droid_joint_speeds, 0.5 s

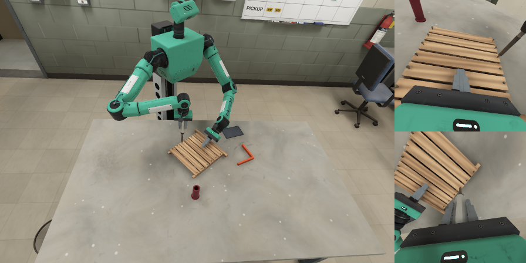R joints 55 63 -56 125 -102 100 -84, 460 -306 188, 0 0 -100, -64 -77 0, 27. L joints 48 4 -69 70 84 -44 131, 581 -218 42, 0 -83 -56, -100 0 0, 0. Torso joints 644. Base. Camera 1141 -926 1127, -46 51 -73, 69 72 8

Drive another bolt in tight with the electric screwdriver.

[-0.01, 0.00, -0.01, -0.01, -0.02, -0.01, -0.01, 0.87, 0.00, 0.00, 0.00, 0.00, 0.00, 0.00, 0.00, 1.00, 0.000, 0.000, 0.000, 0.000]
